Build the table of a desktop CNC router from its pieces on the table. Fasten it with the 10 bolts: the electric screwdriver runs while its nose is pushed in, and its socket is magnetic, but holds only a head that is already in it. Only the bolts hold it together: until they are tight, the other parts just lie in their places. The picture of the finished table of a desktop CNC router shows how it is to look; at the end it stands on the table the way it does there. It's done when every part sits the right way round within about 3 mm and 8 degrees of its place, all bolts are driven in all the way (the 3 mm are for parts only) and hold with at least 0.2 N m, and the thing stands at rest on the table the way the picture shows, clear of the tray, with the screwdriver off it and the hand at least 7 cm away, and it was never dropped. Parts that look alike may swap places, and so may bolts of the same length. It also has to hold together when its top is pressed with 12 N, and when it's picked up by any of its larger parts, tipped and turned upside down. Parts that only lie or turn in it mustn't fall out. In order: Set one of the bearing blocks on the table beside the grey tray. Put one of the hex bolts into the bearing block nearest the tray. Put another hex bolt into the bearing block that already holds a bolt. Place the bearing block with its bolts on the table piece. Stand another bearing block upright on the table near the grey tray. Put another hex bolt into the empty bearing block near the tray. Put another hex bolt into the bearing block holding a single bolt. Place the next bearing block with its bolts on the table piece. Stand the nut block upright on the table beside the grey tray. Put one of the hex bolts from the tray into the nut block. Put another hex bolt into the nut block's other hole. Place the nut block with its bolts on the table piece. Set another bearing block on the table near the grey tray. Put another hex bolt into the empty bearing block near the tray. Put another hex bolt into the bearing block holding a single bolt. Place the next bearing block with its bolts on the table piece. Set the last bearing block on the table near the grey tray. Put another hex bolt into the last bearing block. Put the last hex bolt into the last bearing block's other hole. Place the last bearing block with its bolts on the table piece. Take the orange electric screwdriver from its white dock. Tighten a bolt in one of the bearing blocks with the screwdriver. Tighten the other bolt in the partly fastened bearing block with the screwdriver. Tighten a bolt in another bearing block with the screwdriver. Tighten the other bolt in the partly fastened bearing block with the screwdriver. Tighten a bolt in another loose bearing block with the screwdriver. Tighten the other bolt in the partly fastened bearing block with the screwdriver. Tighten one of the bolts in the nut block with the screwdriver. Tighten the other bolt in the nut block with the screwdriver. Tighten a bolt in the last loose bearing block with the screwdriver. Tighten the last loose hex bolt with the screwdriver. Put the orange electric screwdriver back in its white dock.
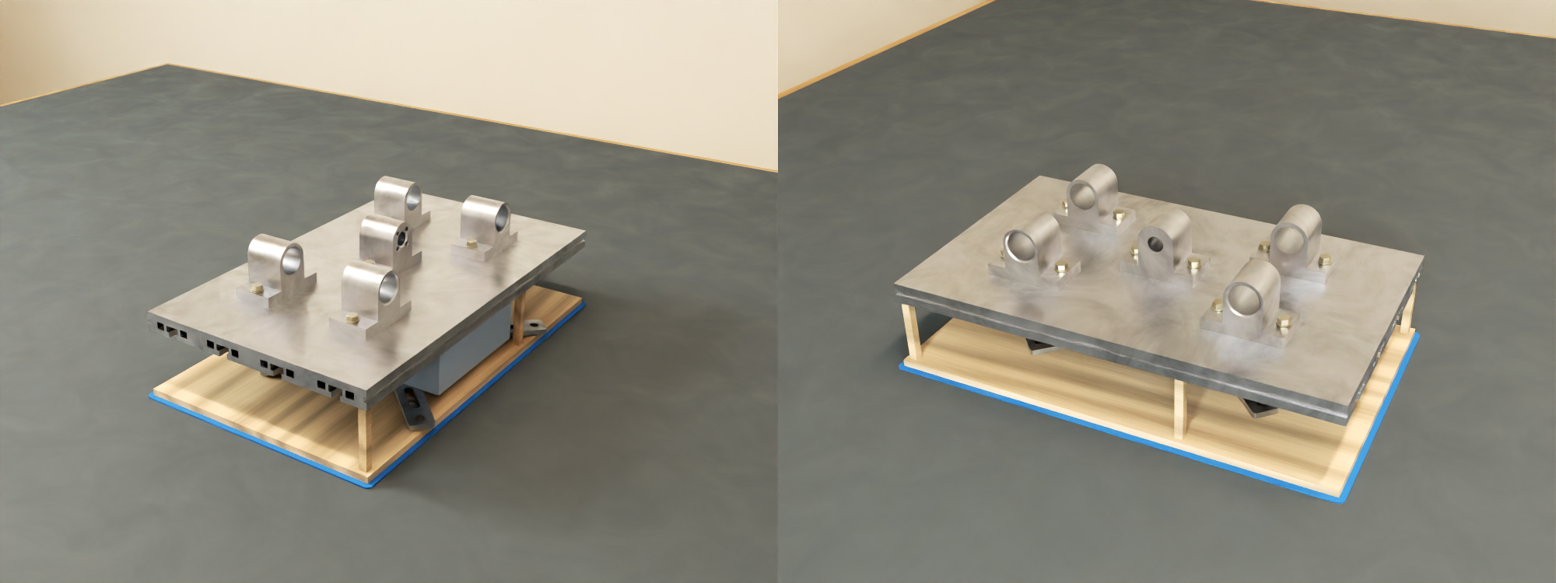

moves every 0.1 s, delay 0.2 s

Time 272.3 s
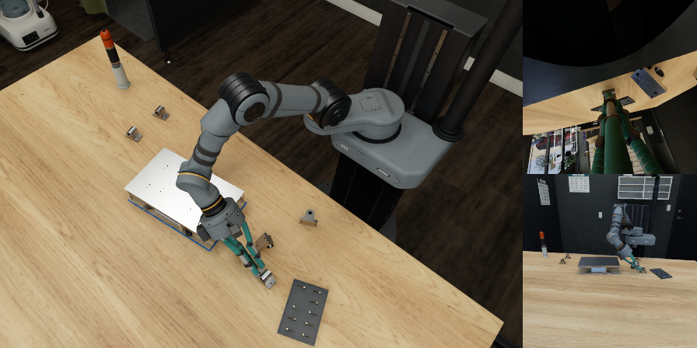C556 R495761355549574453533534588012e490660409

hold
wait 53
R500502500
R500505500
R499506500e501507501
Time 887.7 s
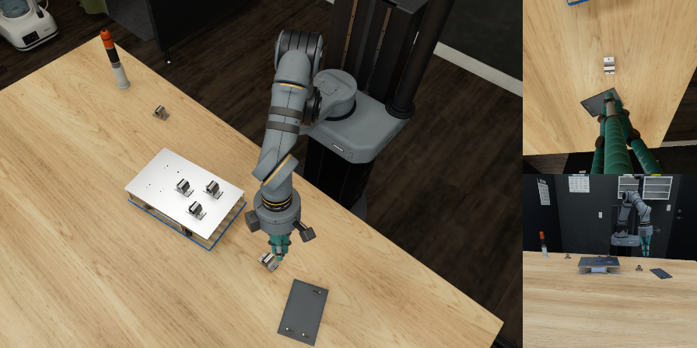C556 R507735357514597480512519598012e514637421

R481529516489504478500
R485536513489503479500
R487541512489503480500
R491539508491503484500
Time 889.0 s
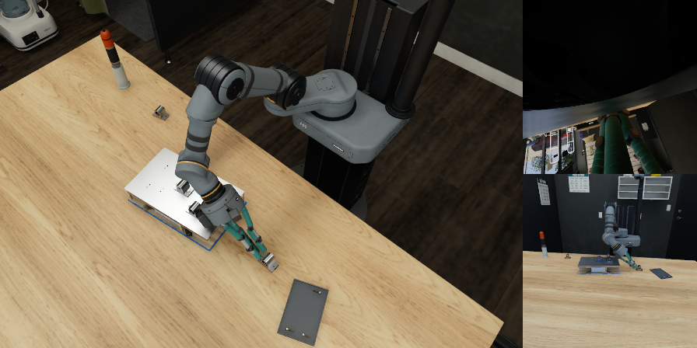C556 R496761367553572455532532589012e477658422

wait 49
R501500500
R502500500501501501500
hold
R501500500501500501500
hold
hold
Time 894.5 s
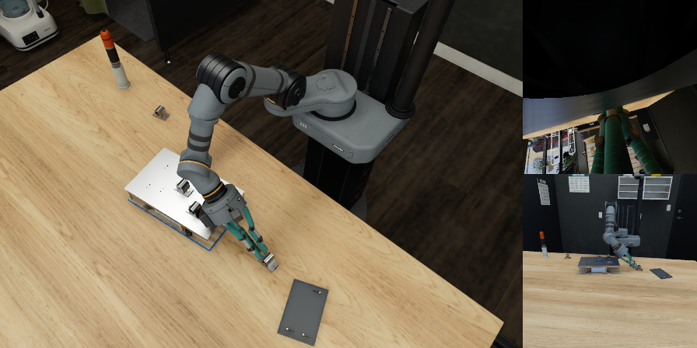C556 R497761367552573455533531589012e479657422

hold
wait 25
R500503500
R500505500
R500506500
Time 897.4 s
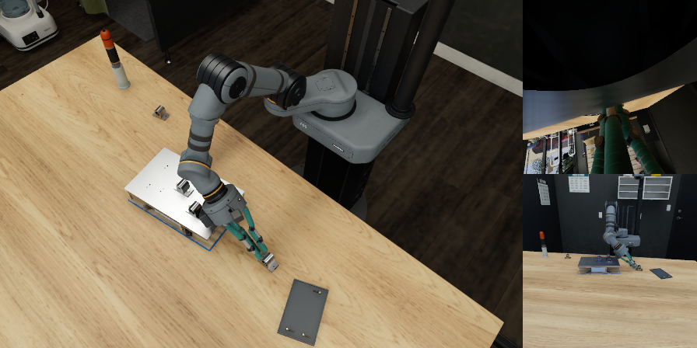C556 R497762367552573456532531589012e479657422

R500504500
R500498500
hold
hold
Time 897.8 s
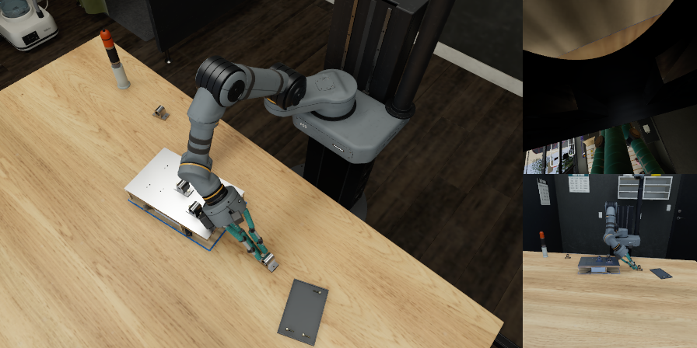C556 R497763367552573456532531589012e478658421

hold
hold
hold
hold
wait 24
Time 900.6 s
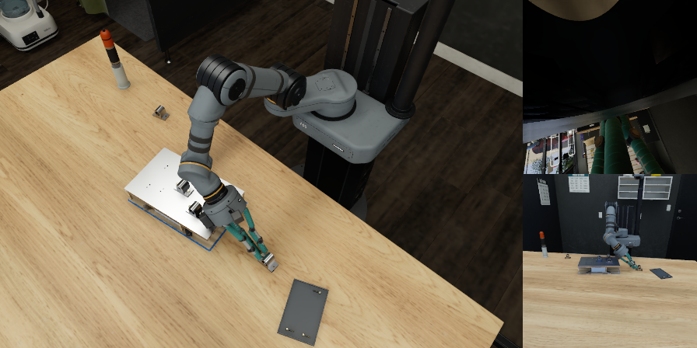C556 R497762367552573456532531589012e478658421

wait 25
R500499500
R500498500
R500498500
hold
R499500500
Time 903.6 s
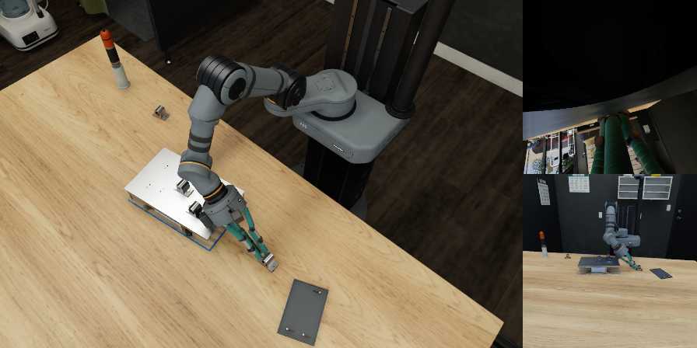C556 R497762367552573456532531589012e479657422

hold
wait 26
R500500500499500499500
R500500500498500498500
hold
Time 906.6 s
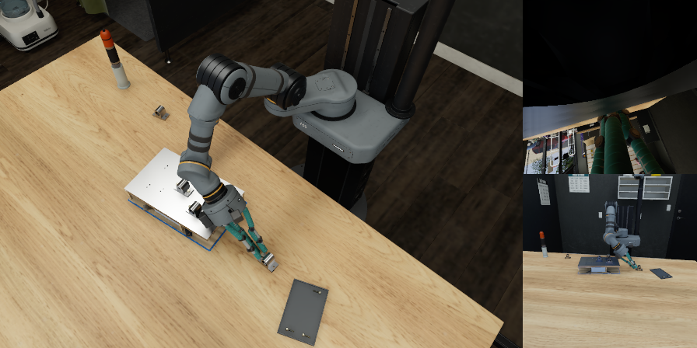C556 R497762367553572455532531589012e478657422

hold
hold
hold
hold
hold
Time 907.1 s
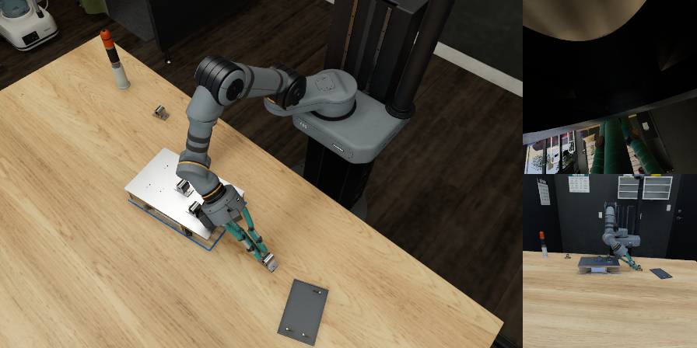C556 R497762367553571454533532589012e477658422

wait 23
R500501500
R500503500
R500504499
R500504499
R500499501
R500497501
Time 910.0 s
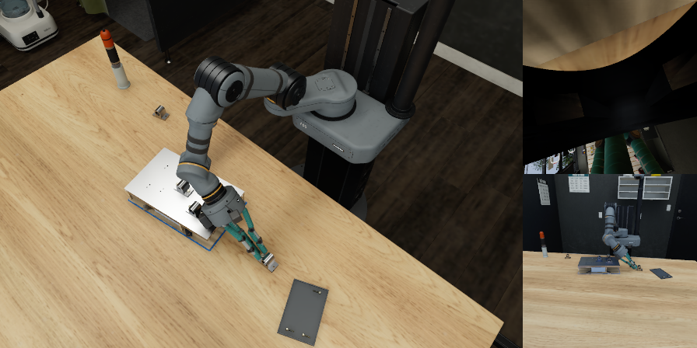C556 R497763366553571454533532589012e477659421

hold
hold
hold
hold
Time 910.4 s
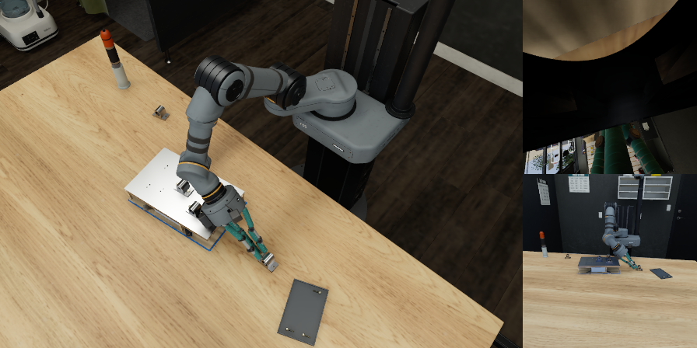C556 R497763367553571454533532589012e477659422

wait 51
R500499500
R500498500
hold
hold
hold
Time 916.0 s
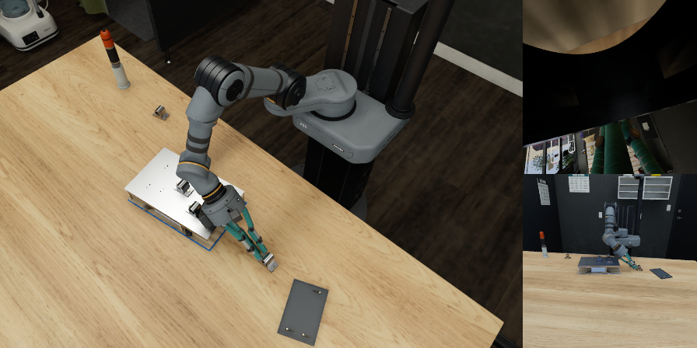C556 R497762367553571454533532589012e477658422

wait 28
R501500500500500499500
R501500500499500498500
hold
R499500500
hold
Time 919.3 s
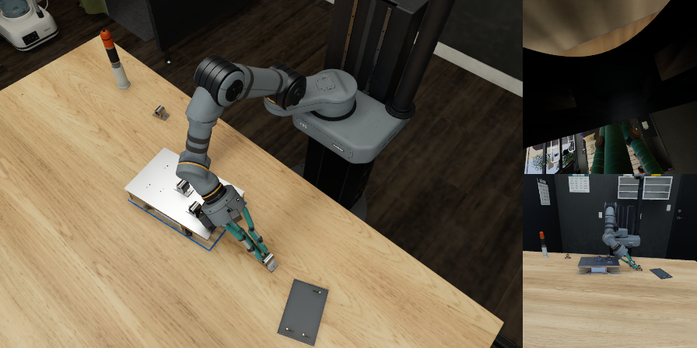C556 R497762367555570454533532589012e476659422

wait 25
R500501500
R500503500
R500504500
R500500500
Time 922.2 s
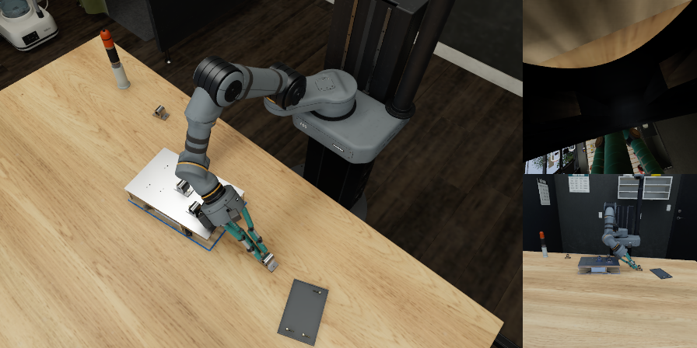C556 R497762367555570454533532589012e476659422

hold
hold
hold
hold
